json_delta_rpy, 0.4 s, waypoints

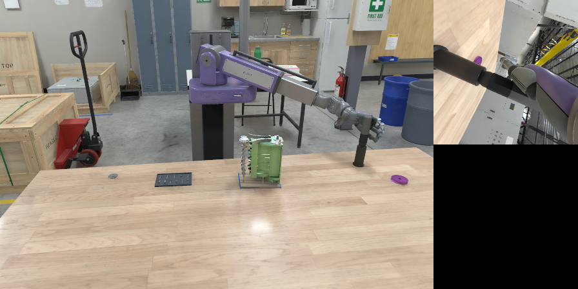R 528 603 149, 90 -28 -33, 31 95 4, 0, tips 65 96 80, 24 88 109, 5 93 116, -14 87 110, -33 76 96. Base. Camera 1631 -129 659, -91 8 -42, 9 100 -1

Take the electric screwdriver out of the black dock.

{"arm": {"position": {"x": 6.0, "y": -10.7, "z": -2.7}, "rotation": {"roll": 0.0, "pitch": 0.0, "yaw": 0.1}, "thumb": {"thumb_x": -0.1, "thumb_y": -0.6, "thumb_z": 0.1}, "middle": {"middle_x": -0.4, "middle_y": -0.1, "middle_z": 0.0}, "ring": {"ring_x": 0.2, "ring_y": 0.2, "ring_z": -0.1}, "little": {"little_x": -0.1, "little_y": 0.1, "little_z": 0.0}}}
